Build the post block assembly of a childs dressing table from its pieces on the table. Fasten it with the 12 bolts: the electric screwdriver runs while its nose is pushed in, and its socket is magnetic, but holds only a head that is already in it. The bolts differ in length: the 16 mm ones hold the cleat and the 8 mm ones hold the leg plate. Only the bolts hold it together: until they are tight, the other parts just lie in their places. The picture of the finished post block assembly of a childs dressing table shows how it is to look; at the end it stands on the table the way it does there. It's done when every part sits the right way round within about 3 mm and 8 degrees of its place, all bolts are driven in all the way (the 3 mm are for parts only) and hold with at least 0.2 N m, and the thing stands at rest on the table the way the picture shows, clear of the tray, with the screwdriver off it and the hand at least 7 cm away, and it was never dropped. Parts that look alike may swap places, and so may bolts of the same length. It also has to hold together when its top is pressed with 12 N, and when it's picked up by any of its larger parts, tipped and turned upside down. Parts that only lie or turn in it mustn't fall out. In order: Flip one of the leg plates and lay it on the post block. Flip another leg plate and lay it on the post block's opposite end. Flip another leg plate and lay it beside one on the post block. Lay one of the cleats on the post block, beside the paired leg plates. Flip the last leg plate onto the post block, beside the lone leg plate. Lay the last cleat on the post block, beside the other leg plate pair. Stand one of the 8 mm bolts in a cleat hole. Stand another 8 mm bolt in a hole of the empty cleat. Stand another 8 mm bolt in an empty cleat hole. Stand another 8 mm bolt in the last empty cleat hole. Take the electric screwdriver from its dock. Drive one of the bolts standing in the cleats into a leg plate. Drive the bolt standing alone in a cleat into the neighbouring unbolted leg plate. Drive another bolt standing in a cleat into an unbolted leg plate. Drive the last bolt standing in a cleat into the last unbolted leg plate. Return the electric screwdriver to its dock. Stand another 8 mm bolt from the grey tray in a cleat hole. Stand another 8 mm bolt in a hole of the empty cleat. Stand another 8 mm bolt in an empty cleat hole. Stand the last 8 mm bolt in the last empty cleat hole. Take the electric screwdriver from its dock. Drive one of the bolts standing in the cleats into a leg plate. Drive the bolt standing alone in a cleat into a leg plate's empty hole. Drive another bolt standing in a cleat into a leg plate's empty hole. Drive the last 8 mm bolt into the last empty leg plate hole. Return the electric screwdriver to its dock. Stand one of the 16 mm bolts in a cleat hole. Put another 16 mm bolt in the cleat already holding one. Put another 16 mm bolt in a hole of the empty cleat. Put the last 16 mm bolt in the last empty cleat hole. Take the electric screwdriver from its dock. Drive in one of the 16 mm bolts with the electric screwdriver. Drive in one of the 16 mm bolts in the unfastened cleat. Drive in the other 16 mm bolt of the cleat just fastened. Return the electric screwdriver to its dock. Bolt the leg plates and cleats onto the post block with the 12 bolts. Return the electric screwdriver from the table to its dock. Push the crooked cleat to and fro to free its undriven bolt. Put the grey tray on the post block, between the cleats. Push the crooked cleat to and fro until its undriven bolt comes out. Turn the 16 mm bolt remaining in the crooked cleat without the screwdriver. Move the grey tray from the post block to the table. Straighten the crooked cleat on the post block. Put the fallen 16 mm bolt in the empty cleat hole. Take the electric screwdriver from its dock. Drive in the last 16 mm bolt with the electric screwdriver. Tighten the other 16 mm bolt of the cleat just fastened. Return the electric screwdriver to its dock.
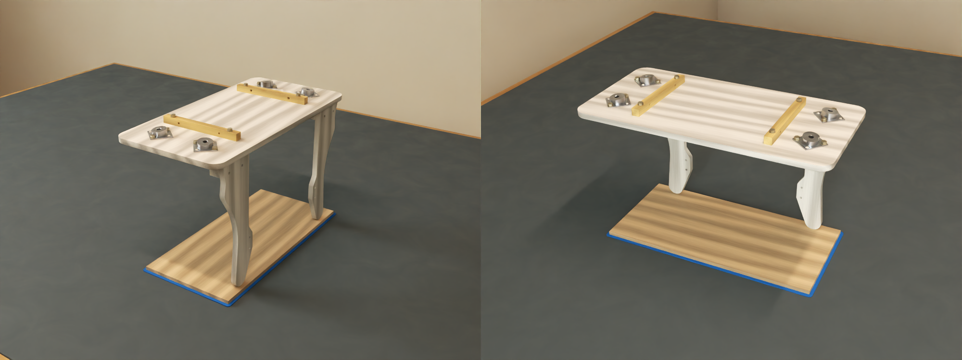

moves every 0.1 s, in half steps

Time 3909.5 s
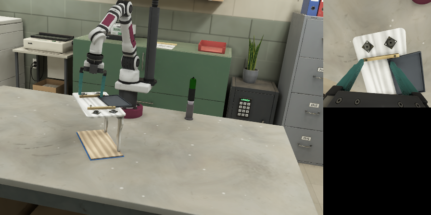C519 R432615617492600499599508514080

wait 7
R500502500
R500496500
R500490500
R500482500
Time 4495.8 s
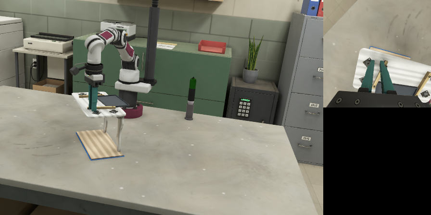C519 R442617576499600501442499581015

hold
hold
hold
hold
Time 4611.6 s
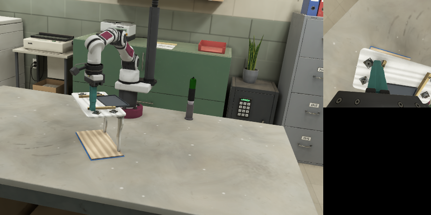C519 R442617575499600500440499580000

hold
R500502500500500500528
hold
hold
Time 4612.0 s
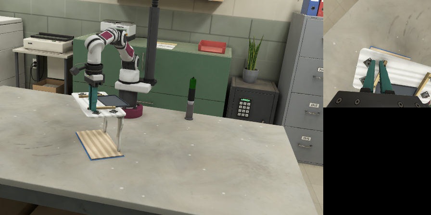C519 R442617575499600500440499580011

R498500501
R500500503
R498500504
hold
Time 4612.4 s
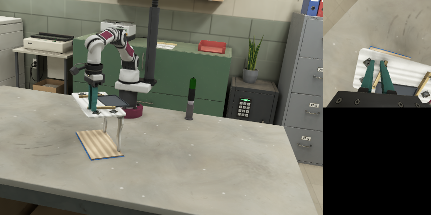C519 R442617576499600500442499581016

hold
R497500502
hold
hold
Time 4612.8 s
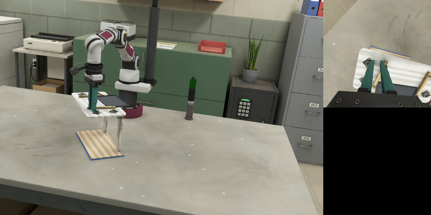C519 R442617576499600500442499581016

hold
hold
hold
hold
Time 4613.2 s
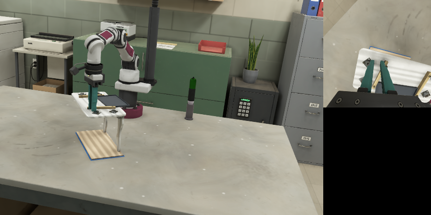C519 R442617576499600500442499582017

hold
hold
hold
hold
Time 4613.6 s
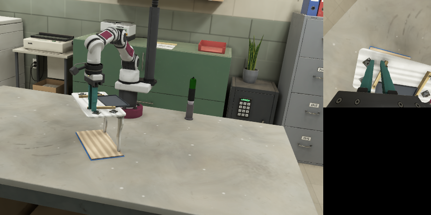C519 R442617576499600500442499582018

hold
hold
R498500501
hold
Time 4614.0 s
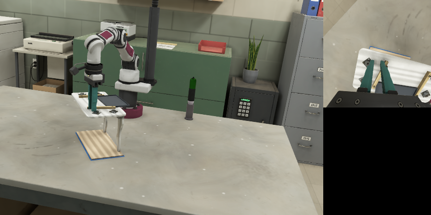C519 R442617576499600500442499582018

hold
hold
hold
hold
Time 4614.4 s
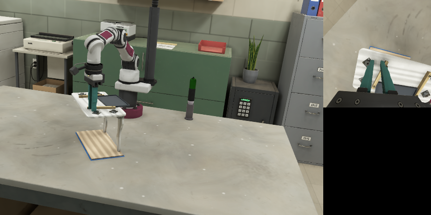C519 R442617576499600500442499582018

hold
hold
hold
hold
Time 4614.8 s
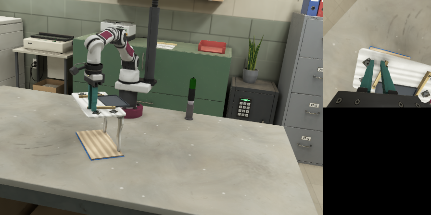C519 R442617576499600500442499582018

hold
hold
hold
hold
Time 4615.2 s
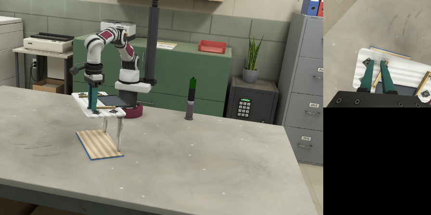C519 R442617576499600500442499582018

hold
hold
hold
hold
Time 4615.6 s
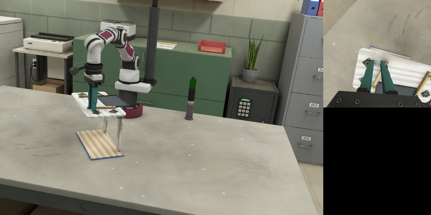C519 R442617576499600500442499582018

hold
hold
hold
hold
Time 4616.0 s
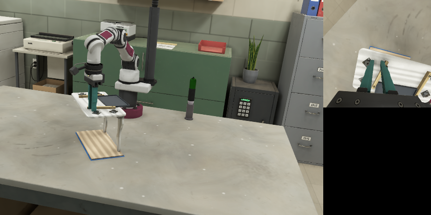C519 R442617576499600500442499582018

hold
hold
hold
hold
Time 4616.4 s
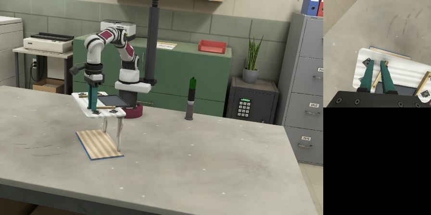C519 R442617576499600500442499582018

hold
hold
hold
hold
